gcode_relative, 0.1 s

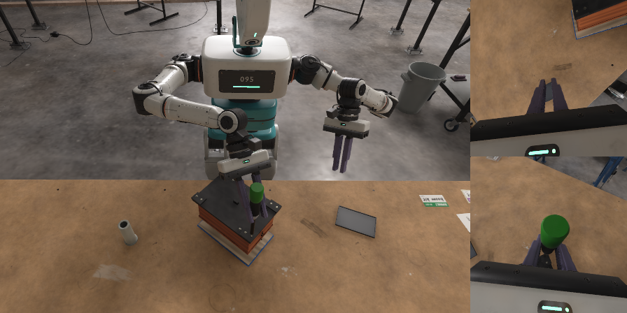R 662 11 1094, 61 25 -75, 38 -93 -1, 30. L 449 302 1047, 42 0 -91, -64 -71 -30, 15. Base. Camera 1087 -64 1767, -69 2 -72, 1 100 2

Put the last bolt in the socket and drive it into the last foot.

T1 G91 G1 X0.1 Y0.3 Z-1.5 A0.0 B0.0 C0.0 S0.5
